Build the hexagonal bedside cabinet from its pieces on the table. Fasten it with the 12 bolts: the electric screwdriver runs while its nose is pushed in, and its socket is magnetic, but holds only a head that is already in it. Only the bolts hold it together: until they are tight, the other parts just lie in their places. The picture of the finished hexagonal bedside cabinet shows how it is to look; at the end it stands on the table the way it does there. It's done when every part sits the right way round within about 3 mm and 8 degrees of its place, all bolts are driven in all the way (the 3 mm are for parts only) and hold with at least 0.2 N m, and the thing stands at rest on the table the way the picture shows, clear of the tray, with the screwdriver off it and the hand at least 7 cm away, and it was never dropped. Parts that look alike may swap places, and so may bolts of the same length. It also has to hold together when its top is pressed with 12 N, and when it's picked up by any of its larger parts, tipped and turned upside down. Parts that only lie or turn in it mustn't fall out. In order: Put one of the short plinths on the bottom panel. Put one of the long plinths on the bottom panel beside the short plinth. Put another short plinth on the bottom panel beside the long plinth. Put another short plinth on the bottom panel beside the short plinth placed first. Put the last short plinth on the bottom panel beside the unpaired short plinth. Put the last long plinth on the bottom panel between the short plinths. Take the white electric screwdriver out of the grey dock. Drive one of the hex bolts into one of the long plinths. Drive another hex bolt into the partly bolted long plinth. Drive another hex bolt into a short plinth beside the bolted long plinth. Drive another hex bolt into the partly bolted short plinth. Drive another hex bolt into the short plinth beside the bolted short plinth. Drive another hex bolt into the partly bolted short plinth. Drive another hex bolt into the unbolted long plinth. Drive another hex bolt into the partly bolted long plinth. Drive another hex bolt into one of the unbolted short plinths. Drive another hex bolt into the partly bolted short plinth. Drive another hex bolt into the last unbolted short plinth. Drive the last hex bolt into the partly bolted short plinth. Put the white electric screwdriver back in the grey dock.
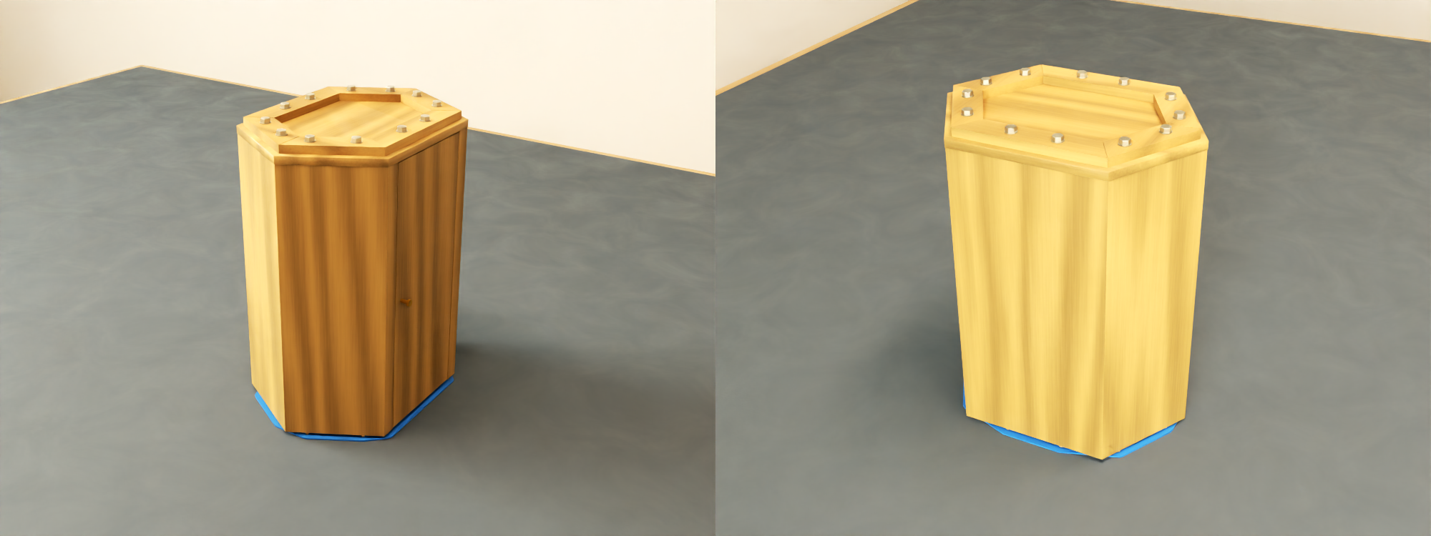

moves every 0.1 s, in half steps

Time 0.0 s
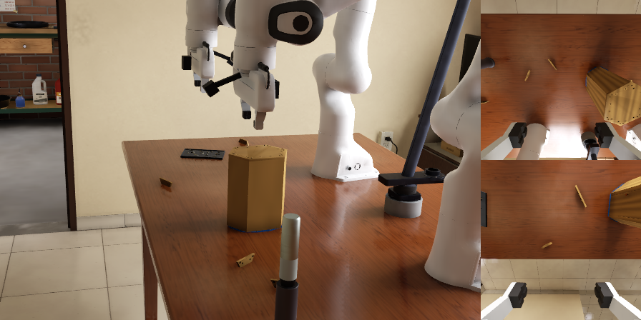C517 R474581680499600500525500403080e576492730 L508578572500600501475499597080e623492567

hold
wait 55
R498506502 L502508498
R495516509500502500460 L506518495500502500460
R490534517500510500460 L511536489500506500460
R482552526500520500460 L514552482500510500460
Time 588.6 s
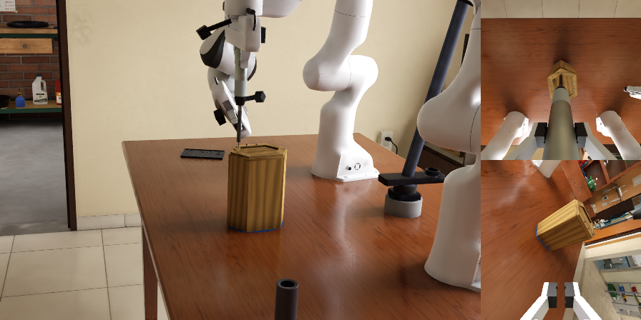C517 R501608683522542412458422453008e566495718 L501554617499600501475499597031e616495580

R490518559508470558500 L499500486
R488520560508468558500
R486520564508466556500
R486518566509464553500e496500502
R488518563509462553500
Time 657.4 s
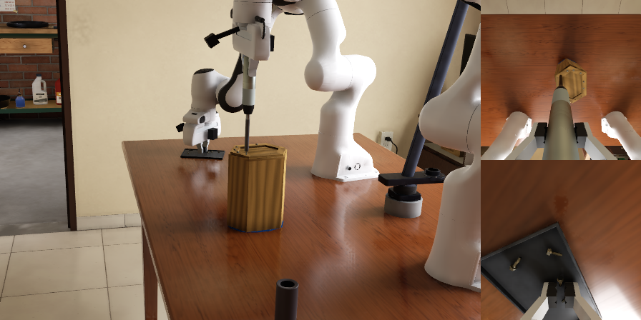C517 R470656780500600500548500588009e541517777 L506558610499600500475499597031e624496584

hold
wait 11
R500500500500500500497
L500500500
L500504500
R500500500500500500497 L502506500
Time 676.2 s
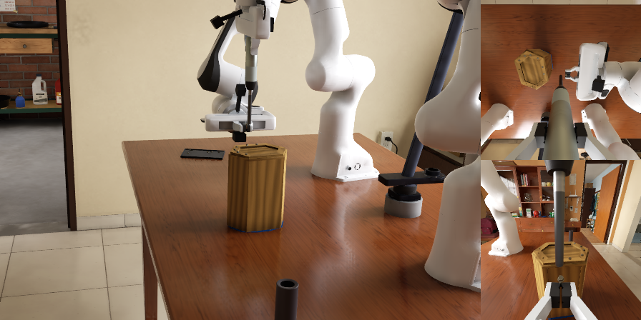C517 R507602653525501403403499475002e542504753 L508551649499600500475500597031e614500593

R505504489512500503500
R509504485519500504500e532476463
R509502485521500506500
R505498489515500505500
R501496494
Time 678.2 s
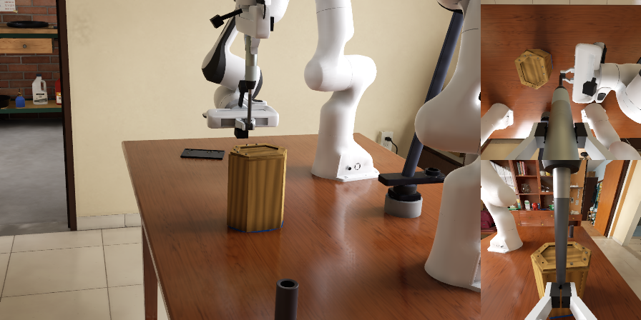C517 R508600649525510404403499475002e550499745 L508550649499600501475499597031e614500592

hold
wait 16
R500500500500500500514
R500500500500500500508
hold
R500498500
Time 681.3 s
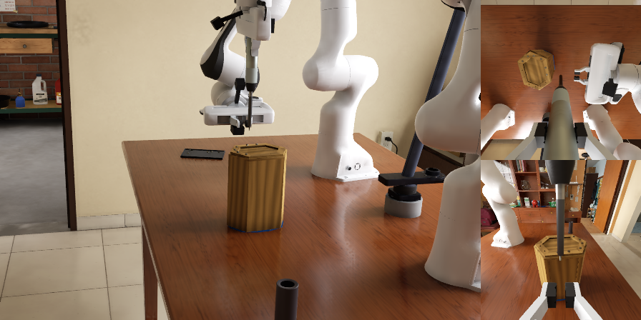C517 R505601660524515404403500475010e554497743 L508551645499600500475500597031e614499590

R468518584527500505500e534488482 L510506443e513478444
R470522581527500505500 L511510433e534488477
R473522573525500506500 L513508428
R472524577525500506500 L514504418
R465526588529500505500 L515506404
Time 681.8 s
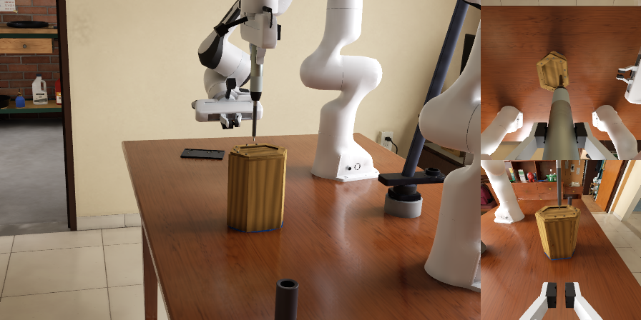C517 R497607681523538410403501476010e560495744 L511554626499600501475499597031e623496585

R461526596533500507500e510498503 L517508410
R462526600535500507500 L519506426
R460528601535502507500e500498478 L515504448
R455530597535502509500 L509502467
R457532595535500509500 L504500483
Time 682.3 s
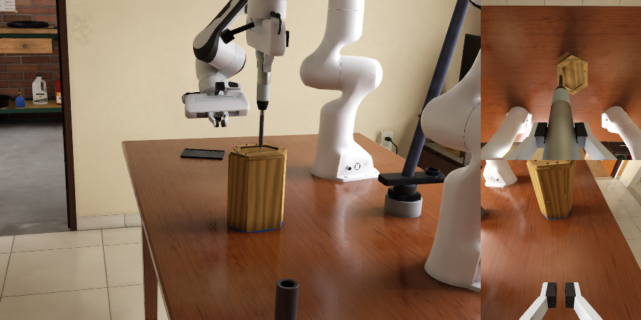C517 R488613705519562424403503477010e560495738 L515555611499600501475499597031e633497587

R457530595533500507500
R457530595533502507500 L500498500
R458532599533502507500 L500498500
R459534597533502507500
R463536594533502507500
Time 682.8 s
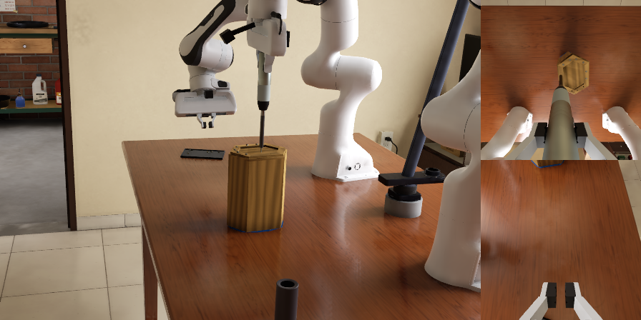C517 R477621730514582445402503479010e549501713 L515555610499600500475499597031e633497588

R463536592535502509500e454534462
R461538590535502509500
R459540593533502509500
R459542595533502509500
R459546593535502509500
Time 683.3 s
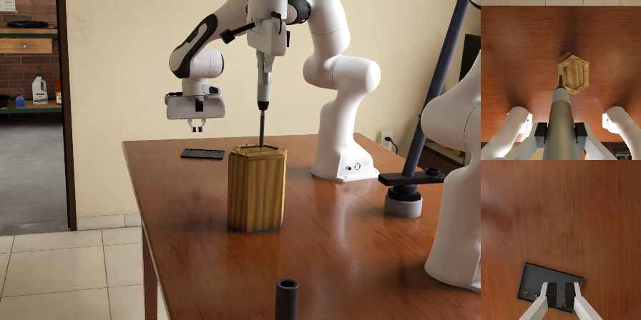C517 R466633758508596474402503482010e534513704 L515555611499600500475499597031e633497588

R459552589535502511500
R466558578533502511500
R473562567529502509500
R479560546523502508500e459554494
R485554528517502506500
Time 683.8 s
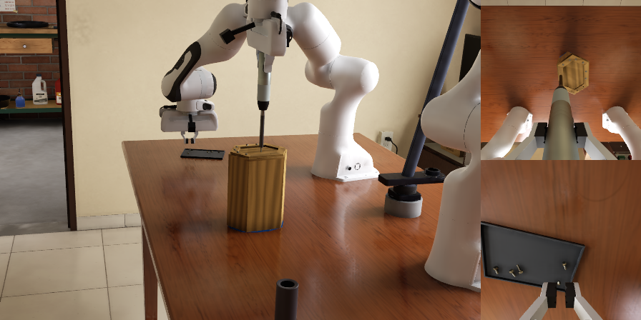C517 R459648775501600498401501484010e520530701 L515555611499600500475499597031e633497588

R491542511
R496530502
R496516500
hold
hold
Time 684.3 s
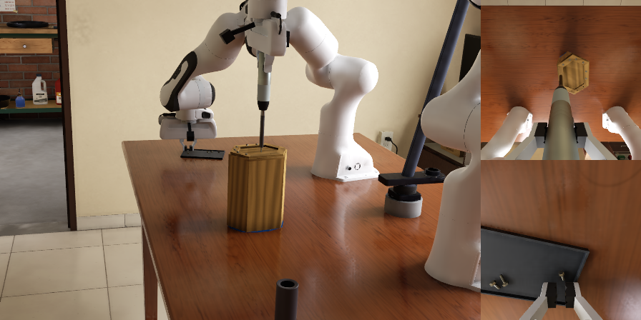C517 R458654776500600500401500484010e517535700 L515555611499600500475499597031e633497588

hold
hold
hold
hold
hold
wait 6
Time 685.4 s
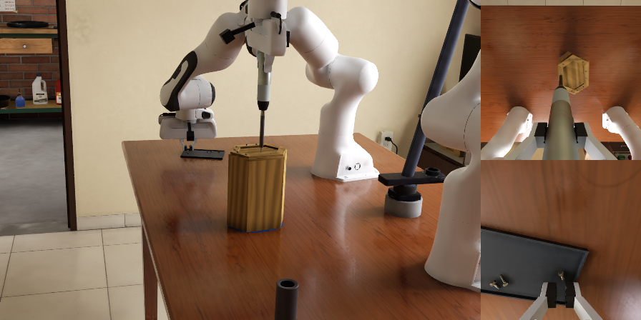C517 R458654776500600501401500484010e517535700 L515555611499600500475499597031e633497588

hold
hold
hold
hold
hold
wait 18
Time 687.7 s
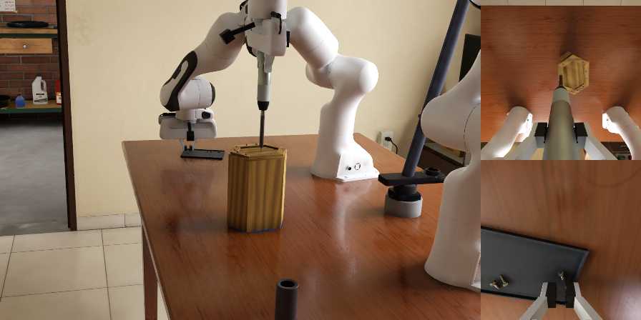C517 R458654776500600501401500484010e517535700 L515555611499600500475499597031e633497588

hold
hold
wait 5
R502500500500498500500
R506500497500492500500e503504490
R509502493500486500500e504512480
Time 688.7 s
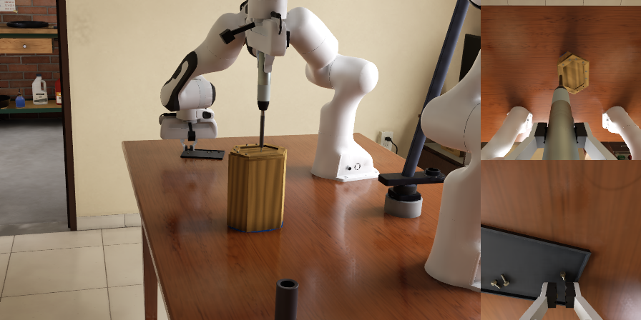C517 R458654775500600500402500480010e517535700 L515555611499600500475499597031e633497588

R511502491500482500500
R513502493500480500500
R510502497
R504504500
R500506500
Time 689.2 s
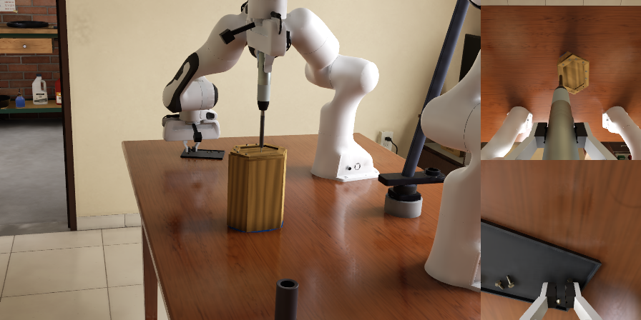C517 R461655774500600501405500470010e518535698 L515555611499600500475499597031e633497588

R500506500
R498504500500498500500
R500506500
hold
hold
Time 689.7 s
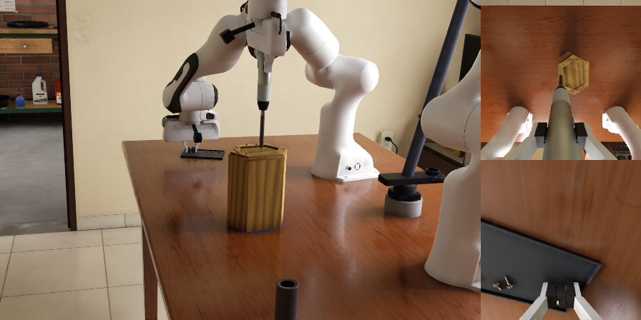C517 R460655774500600501405500469010e518536698 L515555611499600500475499597031e633497588

hold
hold
hold
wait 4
R500504500
R500500500
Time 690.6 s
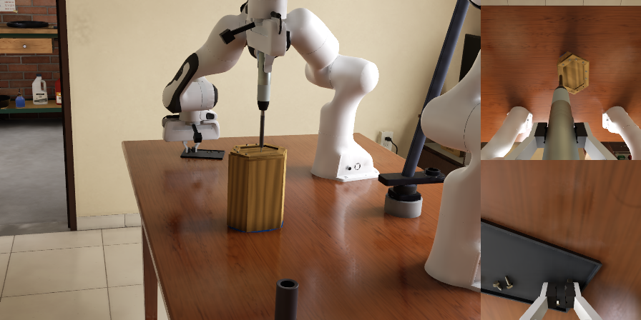C517 R460655775500600500405500469010e518536698 L515555611499600500475499597031e633497588

R502498500
R502498500
R498496500
R490496501
R484498502
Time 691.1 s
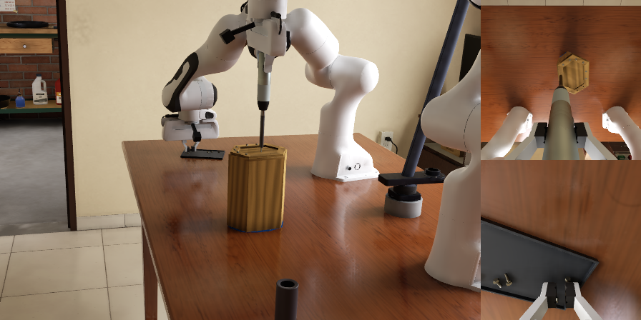C517 R459654775500600501405500469010e518535698 L515555611499600500475499597031e633497588

R480500502
R480502502
R480500504
R486502503
R492502499
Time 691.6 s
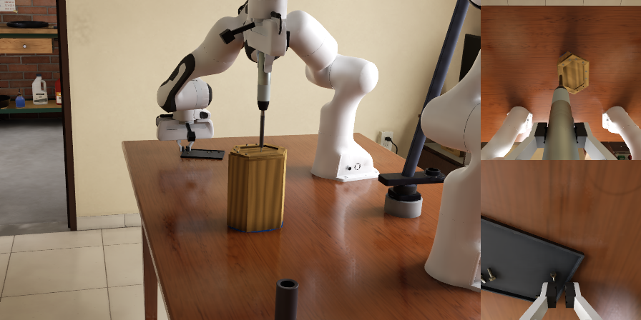C517 R455655775500600501405500469010e516538699 L515555611499600500475499597031e633497588

R498506496
hold
R500504502
hold
R500504502
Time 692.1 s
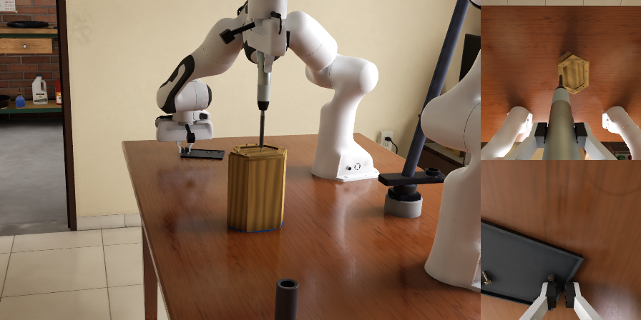C517 R455656775500600501405500469010e516539699 L515555611499600500475499597031e633497588

hold
R500502502
hold
R502502504
hold
R504502504
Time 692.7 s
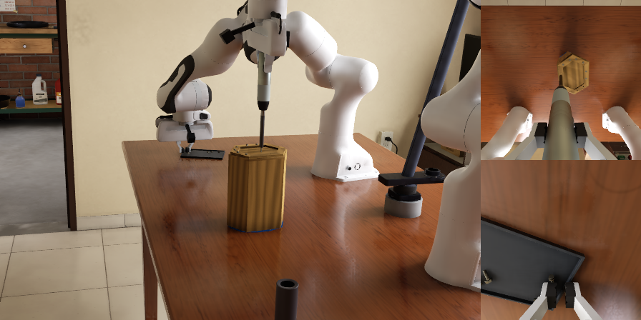C517 R455656776500600500405500469010e515539699 L515555611499600500475499597031e633497588

R504502502
R504502502
hold
R502504500
hold
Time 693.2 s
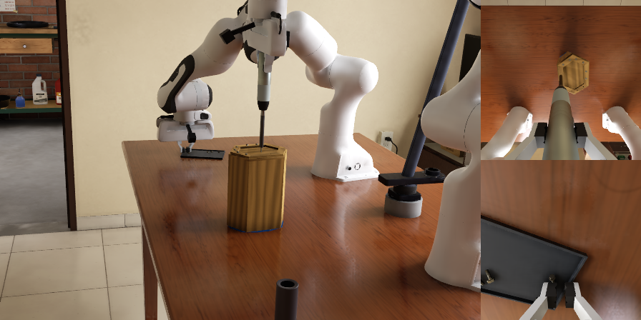C517 R455656776500600501405500469009e515538699 L515555611499600500475499597031e633497588

R502500500
R502496500
R504492500500506500500
R508490501500518500500
R510492501500524500500
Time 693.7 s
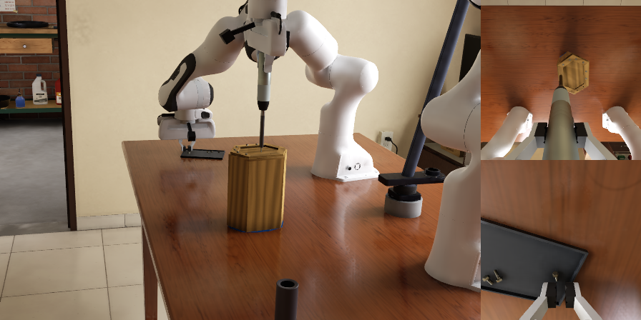C517 R457654776500600501403500477010e516538698 L515555611499600500475500597031e633497588

R510494501500522500500
R508496501500516500500
hold
hold
hold
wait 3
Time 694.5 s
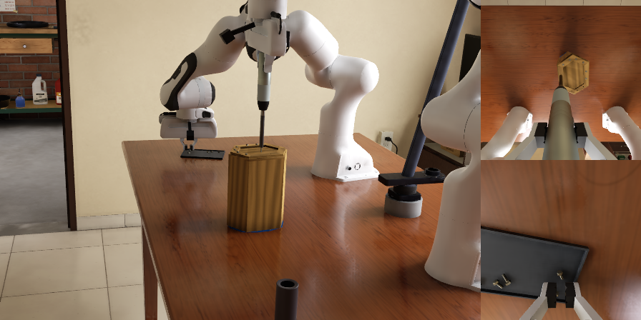C517 R458653776500600501401500486010e517537697 L515555611499600500475499597031e633497588

hold
hold
hold
hold
hold
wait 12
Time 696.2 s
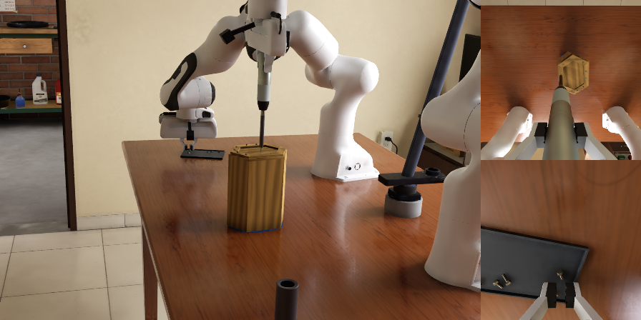C517 R458653776500600501401500486010e517537697 L515555611499600500475499597031e633497588

hold
hold
hold
hold
hold
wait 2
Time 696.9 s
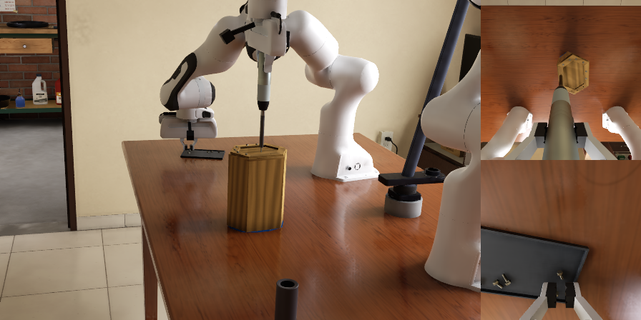C517 R458653776500600501401500486010e517537697 L515555611499600500475499597031e633497588

hold
hold
hold
hold
hold
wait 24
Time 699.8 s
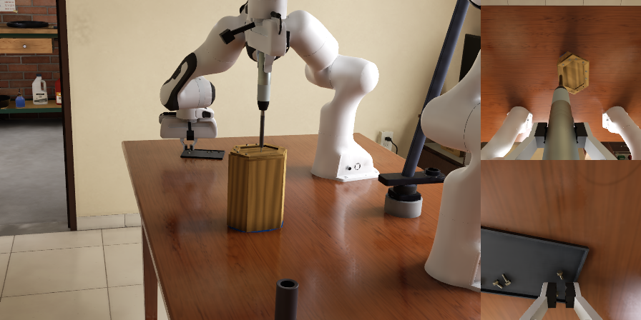C517 R458653776500600501401500486010e517537697 L515555611499600500475499597031e633497588

hold
hold
hold
hold
hold
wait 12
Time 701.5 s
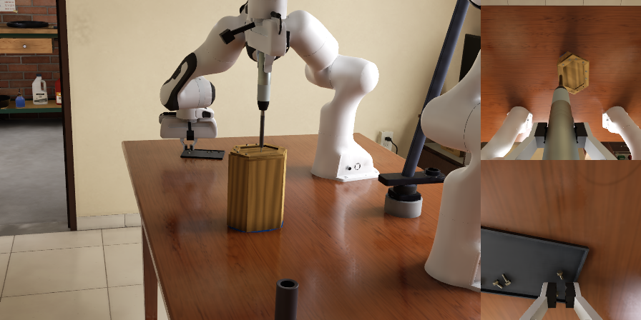C517 R458653776500600501401500486010e517537697 L515555611499600500475499597031e633497588

hold
hold
R500504502500504500500 L498500500
R500510504500508500500 L494502503
R502512504 L494504503
R500510504 L498504500
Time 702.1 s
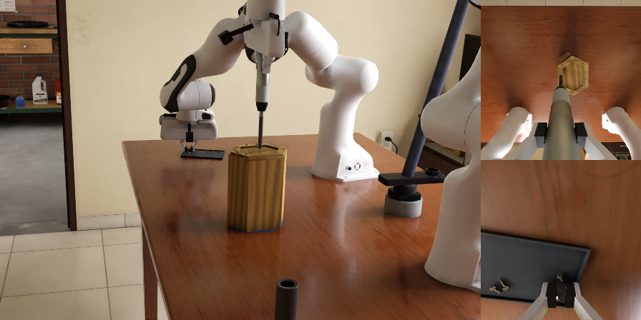C517 R458655777500600501401500490010e516538698 L514556611499600500475500597031e632497587

R500506502 L500504500
R500504500 L502506500
R500504498 L502506500
L500506500
hold
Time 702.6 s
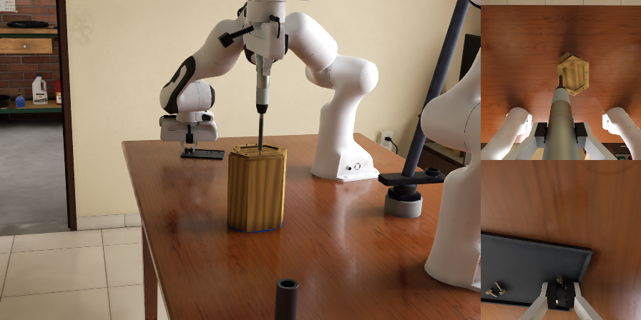C517 R458656777500600501401500490010e516539698 L514557611499600500475500597031e632497587

R502500498
hold
hold
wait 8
L500500500
L502494500
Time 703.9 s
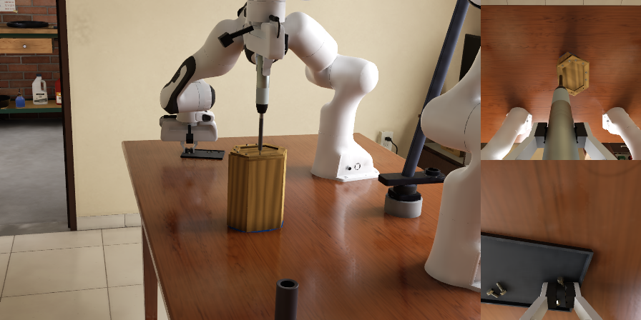C517 R458656777500600501401500490010e516539698 L514557611499600500475500597031e632497587

L502494500
hold
L498498498
L498502498
L500504500e503504508
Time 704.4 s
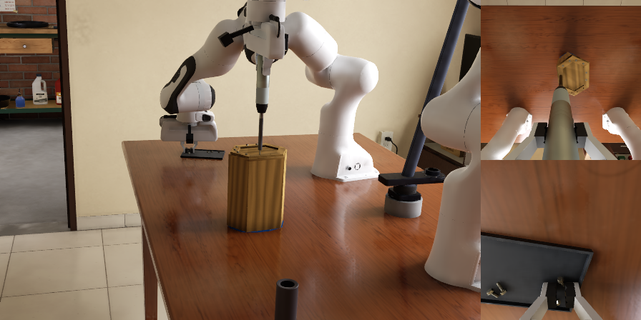C517 R458656777500600501401500490010e516539698 L514557611499600500475499597031e632497587

L502506502
hold
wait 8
L500502500
L502496500
L502494500
